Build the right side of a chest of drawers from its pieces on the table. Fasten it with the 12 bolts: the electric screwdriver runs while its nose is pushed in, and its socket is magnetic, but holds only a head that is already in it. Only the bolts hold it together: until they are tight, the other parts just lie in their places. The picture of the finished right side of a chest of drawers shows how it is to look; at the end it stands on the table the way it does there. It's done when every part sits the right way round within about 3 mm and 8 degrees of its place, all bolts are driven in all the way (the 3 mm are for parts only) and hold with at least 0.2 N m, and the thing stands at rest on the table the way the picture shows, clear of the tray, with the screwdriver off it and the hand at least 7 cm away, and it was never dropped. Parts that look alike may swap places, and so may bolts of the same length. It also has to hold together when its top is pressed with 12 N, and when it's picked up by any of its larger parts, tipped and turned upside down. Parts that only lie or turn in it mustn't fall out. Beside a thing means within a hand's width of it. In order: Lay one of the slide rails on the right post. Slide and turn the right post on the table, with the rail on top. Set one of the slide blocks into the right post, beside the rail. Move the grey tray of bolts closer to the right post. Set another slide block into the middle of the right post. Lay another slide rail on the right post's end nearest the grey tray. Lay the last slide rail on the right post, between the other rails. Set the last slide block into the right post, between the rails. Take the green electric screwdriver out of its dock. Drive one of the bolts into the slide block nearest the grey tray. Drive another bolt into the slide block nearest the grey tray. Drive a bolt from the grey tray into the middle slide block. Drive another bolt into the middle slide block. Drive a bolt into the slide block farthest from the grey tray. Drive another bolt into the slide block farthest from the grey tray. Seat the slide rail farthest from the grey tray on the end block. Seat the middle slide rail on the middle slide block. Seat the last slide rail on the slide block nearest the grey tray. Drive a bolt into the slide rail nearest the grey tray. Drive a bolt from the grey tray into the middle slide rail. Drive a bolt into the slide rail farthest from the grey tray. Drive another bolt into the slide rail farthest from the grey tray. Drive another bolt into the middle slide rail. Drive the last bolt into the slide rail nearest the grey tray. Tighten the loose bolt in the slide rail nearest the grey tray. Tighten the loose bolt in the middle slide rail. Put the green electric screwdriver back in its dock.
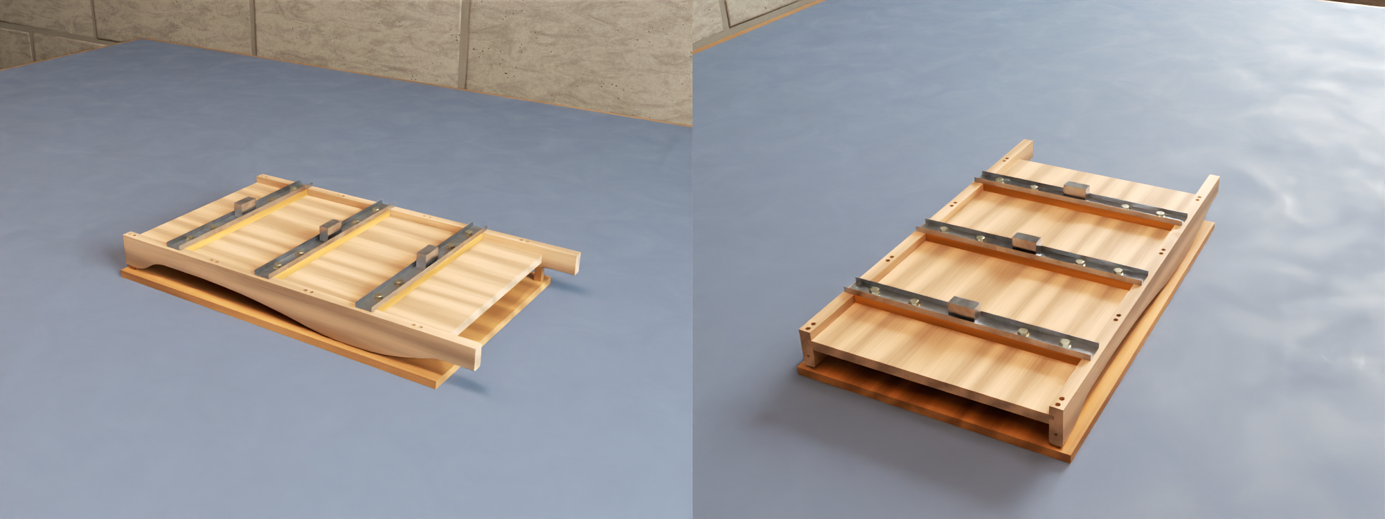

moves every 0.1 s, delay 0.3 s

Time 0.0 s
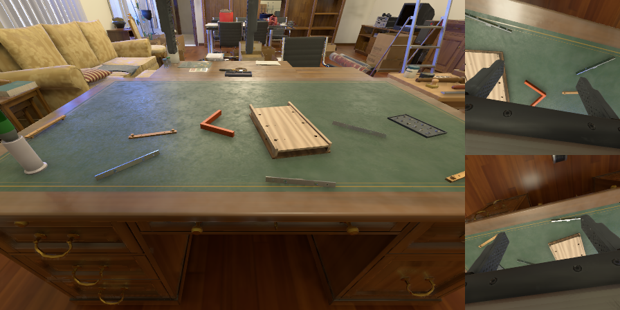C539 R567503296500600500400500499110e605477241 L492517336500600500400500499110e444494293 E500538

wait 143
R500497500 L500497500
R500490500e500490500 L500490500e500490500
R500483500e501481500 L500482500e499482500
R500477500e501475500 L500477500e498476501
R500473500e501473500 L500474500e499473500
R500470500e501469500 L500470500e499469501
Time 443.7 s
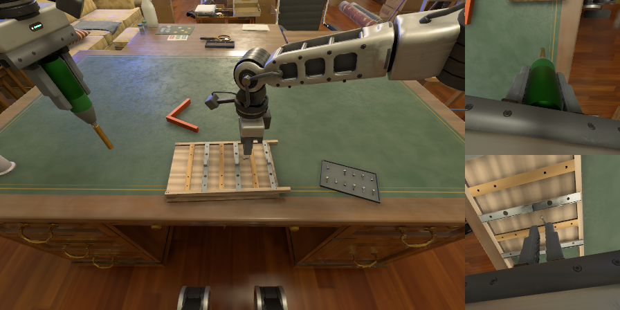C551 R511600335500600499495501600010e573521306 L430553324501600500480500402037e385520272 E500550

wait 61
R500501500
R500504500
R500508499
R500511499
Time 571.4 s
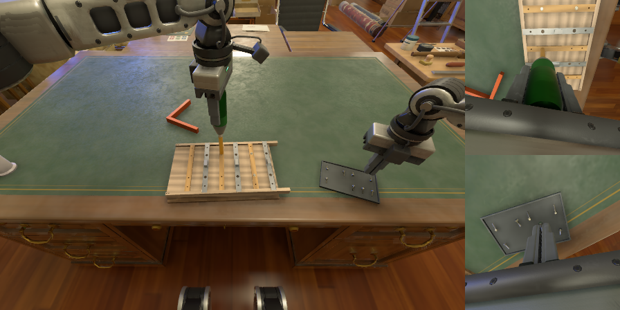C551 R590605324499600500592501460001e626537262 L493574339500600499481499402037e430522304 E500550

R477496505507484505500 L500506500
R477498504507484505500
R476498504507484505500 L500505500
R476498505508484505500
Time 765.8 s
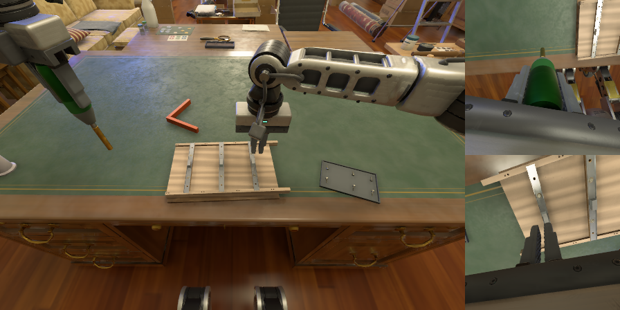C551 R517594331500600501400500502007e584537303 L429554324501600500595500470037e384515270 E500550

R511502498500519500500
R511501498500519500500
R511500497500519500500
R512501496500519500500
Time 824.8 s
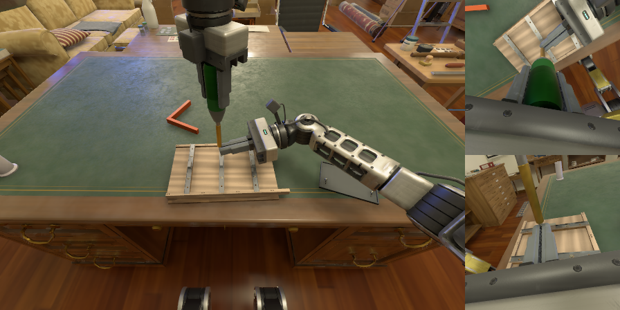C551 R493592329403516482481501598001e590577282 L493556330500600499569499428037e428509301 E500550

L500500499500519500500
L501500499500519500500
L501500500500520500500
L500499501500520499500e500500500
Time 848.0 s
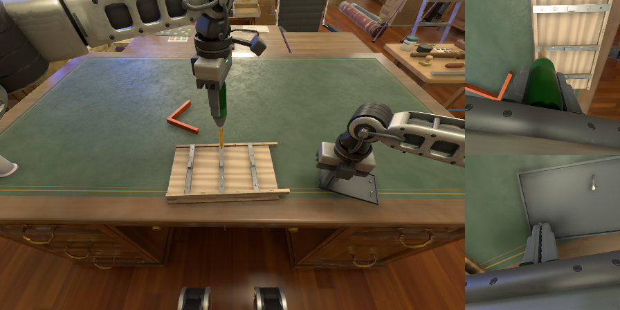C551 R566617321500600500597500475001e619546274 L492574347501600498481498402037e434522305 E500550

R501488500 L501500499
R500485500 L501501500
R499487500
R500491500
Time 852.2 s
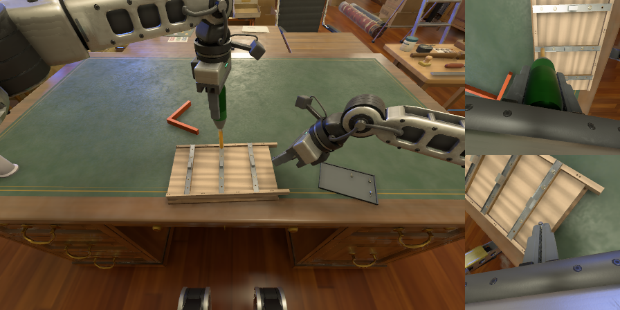C550 R528601328446582517557521580001e616549276 L492576347501600498481498402037e434523305 E500550

R483498503507485506500 L501505500
R482498503507485506500 L500505500
R482498502507485506500e490506510 L500505500
R482499501507485506500
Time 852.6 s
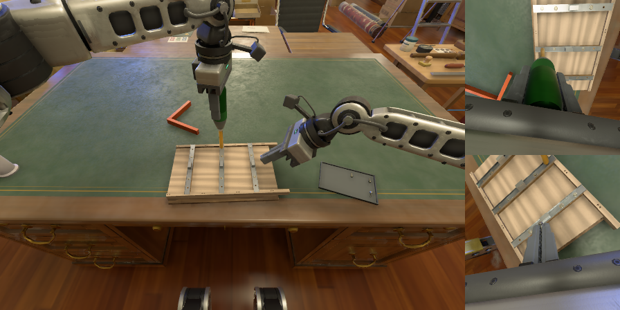C550 R520600329436576511534515593001e613552279 L492577347500600498481498402037e434524305 E500550

R482500502507485505500
R483503502506487504500
R485505502505490504500 L500505499
R489509501503493503500
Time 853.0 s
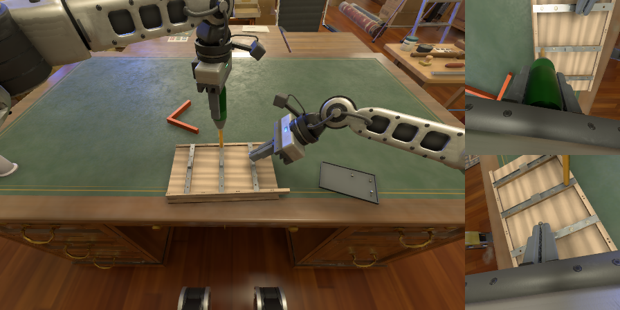C550 R513599330427569503511507599001e609554283 L492576347500600498481498402037e434524305 E500550

R492512501
R493513500500499500500 L500505500
R494512499 L500506500
R496510500
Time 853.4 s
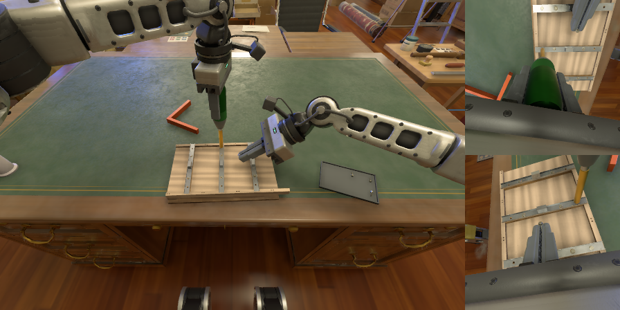C550 R506601330424565496495500600001e603559286 L492576347500600499481499402037e434524305 E500550

R497507500
hold
hold
R500501501
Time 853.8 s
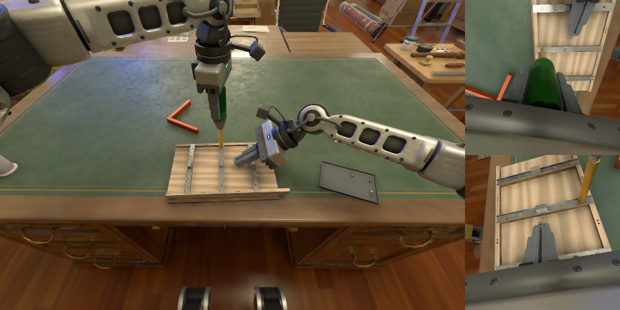C550 R504606330424565495494500600001e600561287 L492577347500600499481499402037e434524305 E500550

L500505500
hold
L500505501
hold
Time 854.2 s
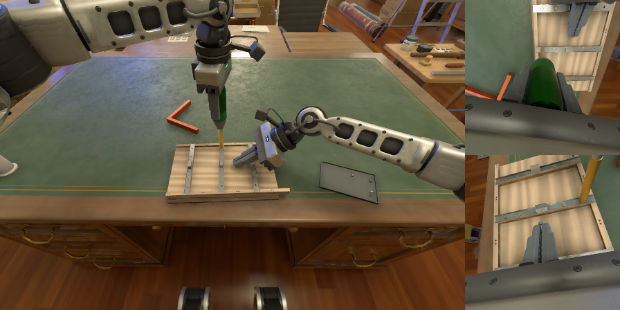C550 R503607330424565495494500600001e600562287 L492577347500600498481499402037e434524305 E500550

L500505500
L500503500
L500501500
L500499500
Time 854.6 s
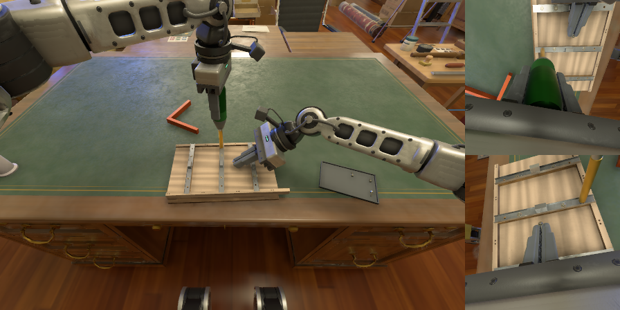C550 R503607330424565495494500600001e600562287 L492577347501600498481498402037e434524305 E500550

L500499500
hold
hold
hold
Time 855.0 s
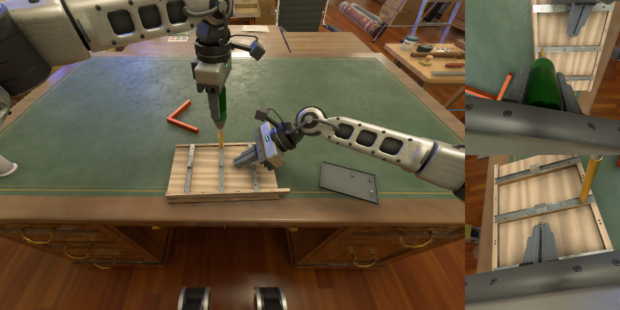C550 R503607330424565495494500600001e600562287 L492576347501600498481498402037e434524305 E500550

hold
hold
R500500500
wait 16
R500501500
R500503501
R499505501
R499505501
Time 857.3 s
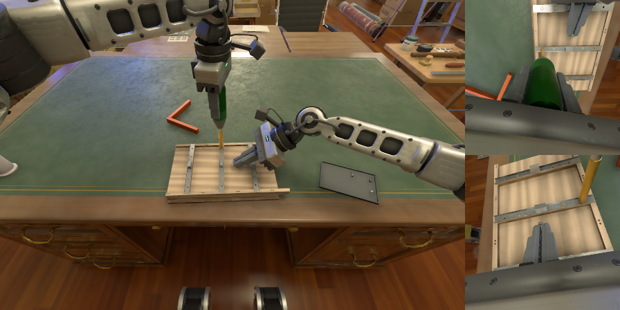C551 R503607330424565495494500600001e600562287 L492576347501600498481498402037e434523305 E500550

R499503500
R500502500 L500500500
L500499500
R500502500 L500496499
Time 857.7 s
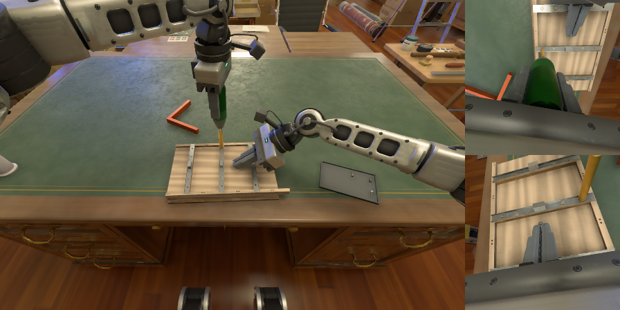C550 R503608330424565495494500600001e599563287 L492576347501600498481498402037e434523305 E500550

L499491499
L499487499
R500500500 L498485499
R500495499 L493481496
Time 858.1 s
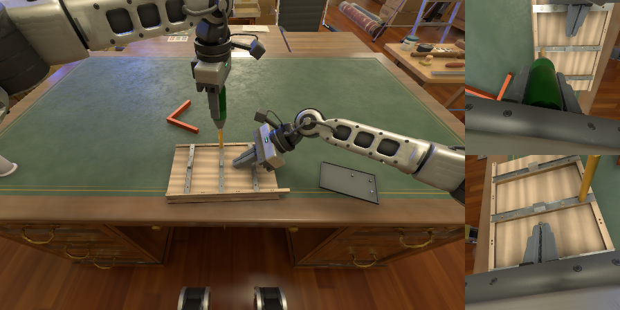C551 R503608330423564495494500600001e599563286 L492576347501600498481499402037e433523305 E500550

R500488499500500501500 L487477491
R497480500500499503500 L480476485
R492477501500498506500 L475476482
R485478500499497509500 L470477479e468487487
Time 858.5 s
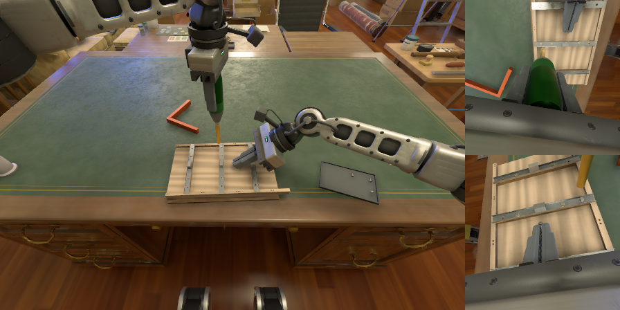C551 R503607330424564495494500600001e599562286 L490568345501600498481498402037e432520304 E500550

R479481500498497513500 L468479477
R474487500498497516500 L470481479
R472492500498497517500 L475484483
R471493500498496518500 L483489488
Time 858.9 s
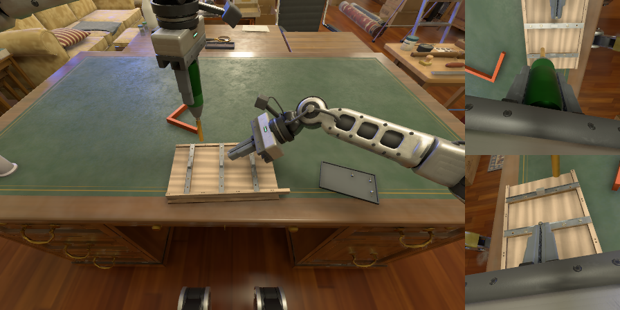C551 R498598330417556492491501600001e599562287 L478559337501600498481499402037e420515300 E500550

R470492500498496517500 L490493493
R470493499498497515500 L496497497
R471495498499498512500
R475498498499498508500 L500499500
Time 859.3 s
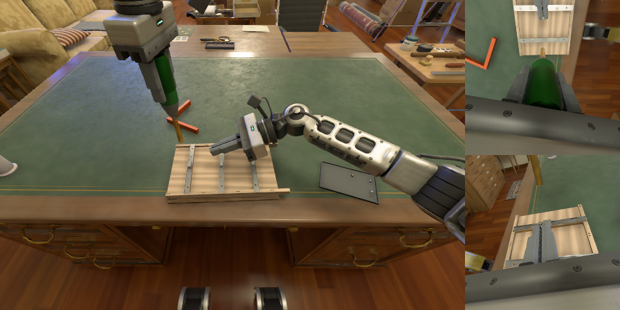C551 R484593330406530484484501599001e587573287 L469553330501600498481498402037e408513293 E500550

R480499499499499505500
R488501498500500502500
R494501498
hold
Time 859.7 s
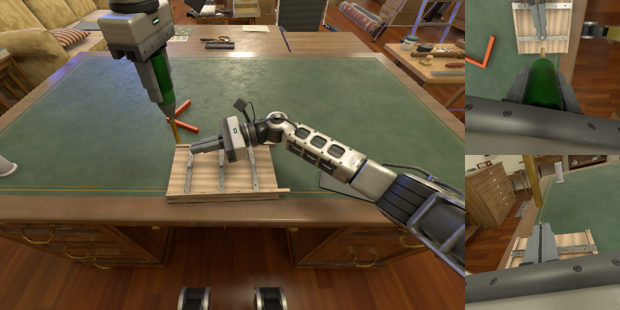C551 R474592329403517481481501598001e578577288 L468553330501600498481498402037e408513293 E500550

hold
hold
hold
hold
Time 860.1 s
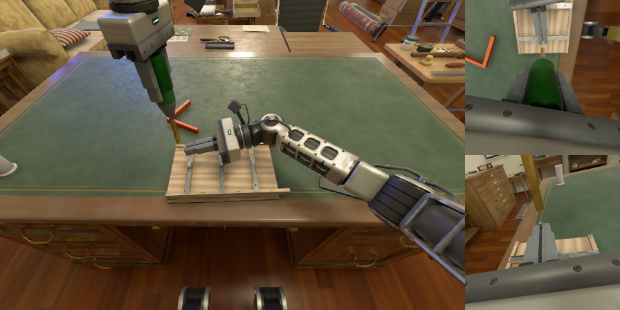C551 R472592329403516481481500598001e576578288 L468553330501600498481498402037e408513293 E500550

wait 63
L501499500
L502500499
L504502499
L506504499
L506504499
L504502499
L503501499
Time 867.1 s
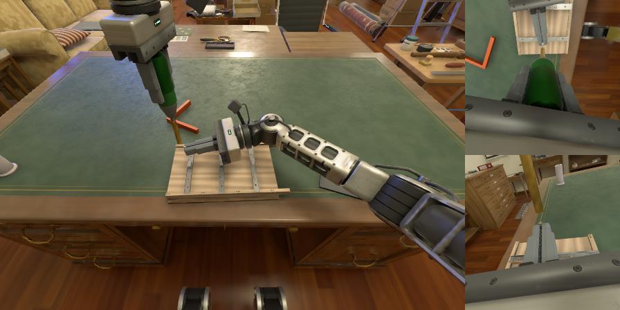C551 R472592329403516481481500598001e576578288 L469553330501600498481498402037e409513294 E500550

L502502500
L501502500500497501500
L500501500500489501500
L500500500500483500500
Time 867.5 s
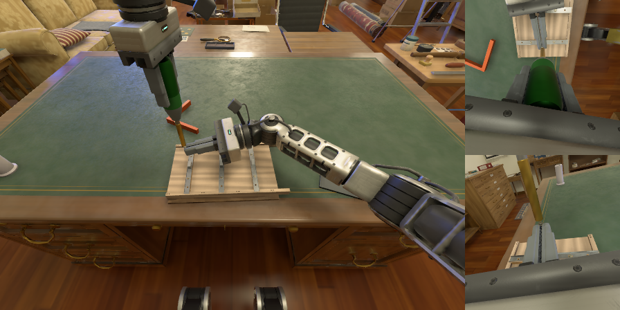C551 R472592329403516481481500598001e576578288 L471555330501600498481498402037e410514295 E500550

L499500500500481500500
L499500499500481500500
L500500499500481500500
L501500499500481501500
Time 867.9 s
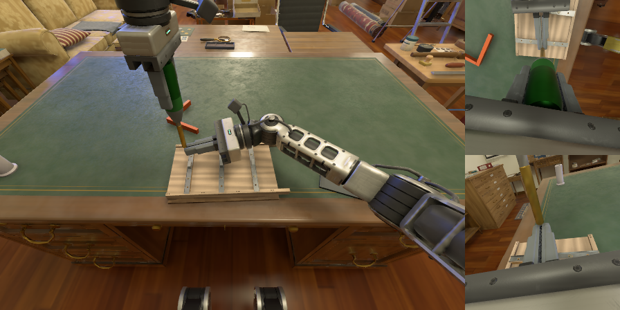C551 R472592329403516481481500598001e576578288 L471556330500600498495498400037e410514295 E500550

L501499500500480501500
L500499500500480500500e500494499
L499499500500481500500
L499499499500481500500
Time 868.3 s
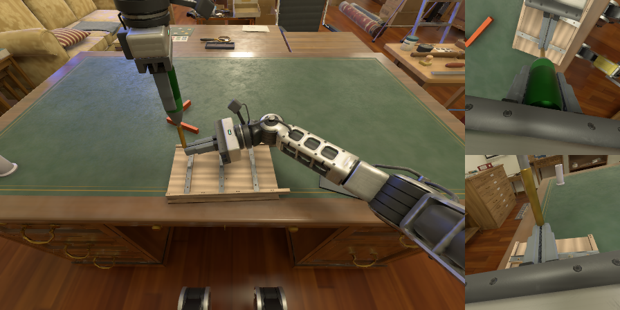C551 R472592329403516481481500598001e576578288 L471557329500600498524498403037e410514294 E500550

L500498499500481501500
L500498499500481501500
L500499500500481501500
L500499501500481500500
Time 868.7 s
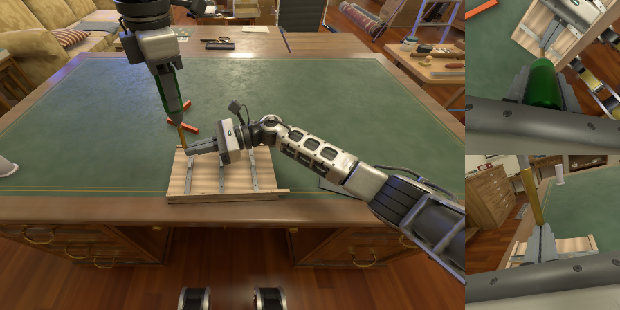C551 R472592329403516481481500598001e575579288 L471558329501600498551498414037e409513294 E500550

L500499501500481501500
L500498500500481501500
L500498499501481501500
L500499499501481501500
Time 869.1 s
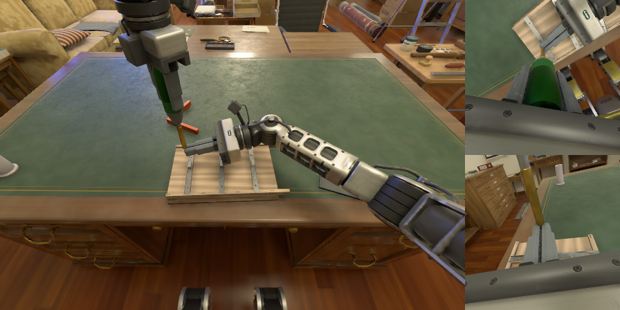C551 R472592329403516481481500598001e575579288 L471557329501600498574498432037e410512294 E500550

L501499499500481501500
L501499500500484501500
L501500500500492500500
L500500500500498500500
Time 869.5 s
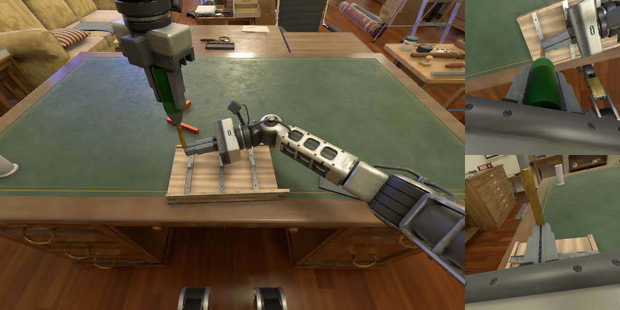C551 R472592329403516481481500598001e576579288 L471557329501600498590499456037e410511294 E500550

hold
hold
hold
hold
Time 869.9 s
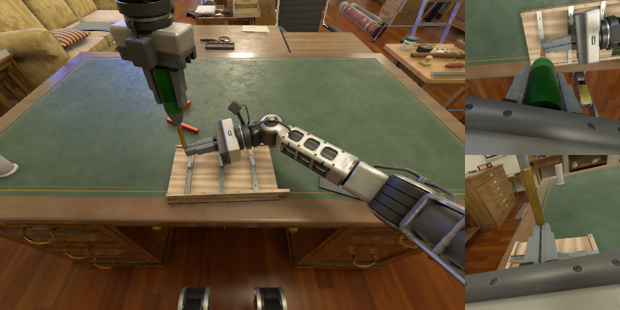C551 R472593329403516481481500598001e576579288 L472558329500600498595499470037e410510294 E500550

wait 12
R500500500500500500515
hold
hold
hold
hold
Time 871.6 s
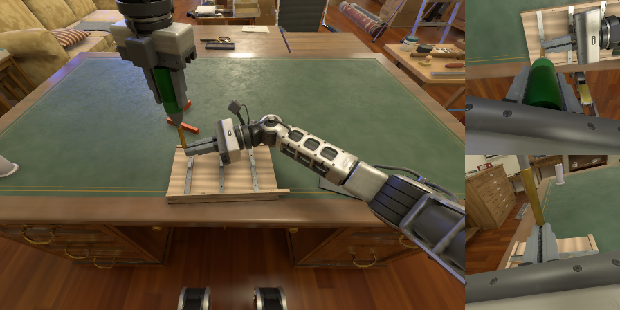C551 R472592329403516481481500598015e575578288 L472558329500600498595499470037e410510294 E500550

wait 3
R501500500
R505499500
R511498501
R518498501501499499500
R525498501503497497503
R532498501505495494500 L500500501
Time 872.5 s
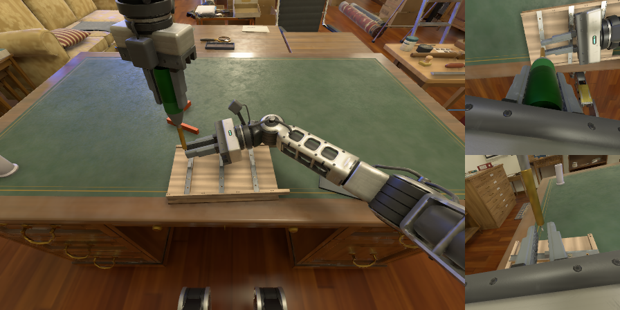C551 R472592329403516481481500598015e576578288 L472558329500600498595499470037e410511294 E500550

R537501500507493491497 L500502505
R539505498509492489500 L499506511
R539506497510491489500 L498511517
R540507497510490488500 L498515521
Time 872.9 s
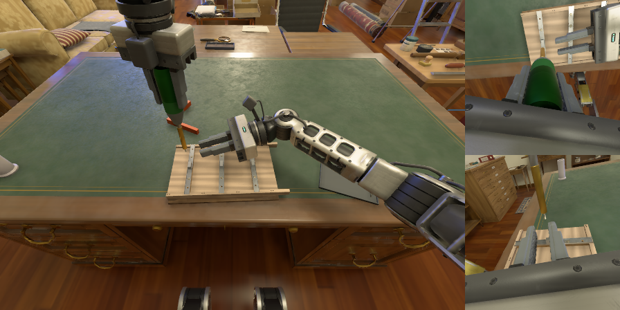C551 R483592329405522478477497597018e583575287 L472558329500600498595499470037e410511294 E500550

R541507497510490487500 L499518523
R541505498511490487500 L500517523
R541505499511490488503 L500515519
R541505498510490488500 L500510513
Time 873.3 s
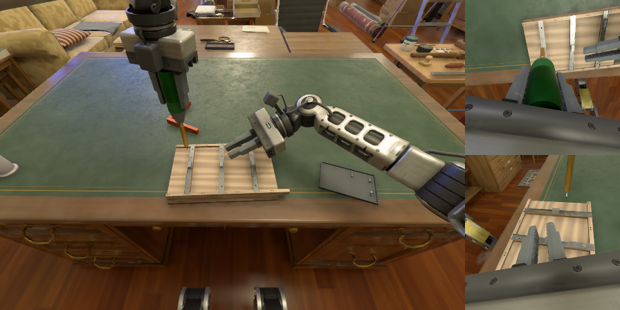C551 R500594329413541471464488592014e592568288 L471563336500600498595499470037e412513296 E500550

R542504497510490487494 L500505508
R542504498510490487500e517481496 L500501504
R542506498510490488500 Le501497499
R542507499510490488500
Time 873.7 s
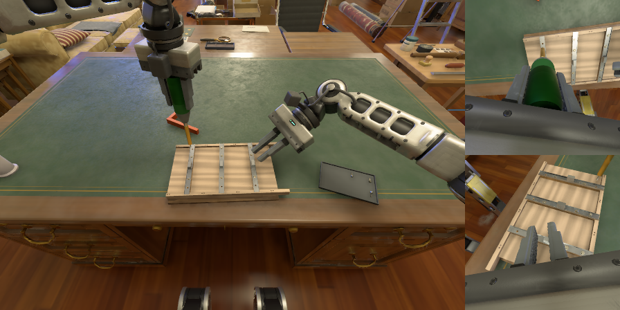C551 R518597328427561468448482583017e600561287 L471570344500600498595499470037e416517298 E500550

R541506500511490487500
R541505501511490487500
R542505501510490487500
R542505502510490487503
